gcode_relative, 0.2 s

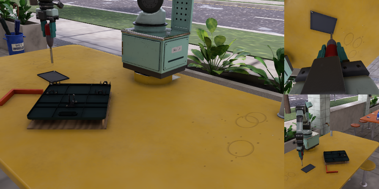R 308 -413 199, 0 -1 -100, 37 -93 1, 35. Camera 1030 854 479, -69 -61 -39, -67 74 2

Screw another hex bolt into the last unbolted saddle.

G91 G1 X-2.9 Y-2.5 Z-3.3 A0.2 B0.0 C0.0 S25.4
